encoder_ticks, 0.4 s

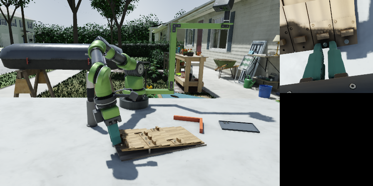R joints 35 64 52 63 -63 90 53, 533 -58 50, -7 19 -98, 94 34 0, 12. Camera 1157 4 359, -97 2 -24, 2 100 1
2444,2779,2645,2760,1337,3067,2648,12

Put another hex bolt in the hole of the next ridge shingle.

2458,2746,2676,2797,1330,3077,2690,0
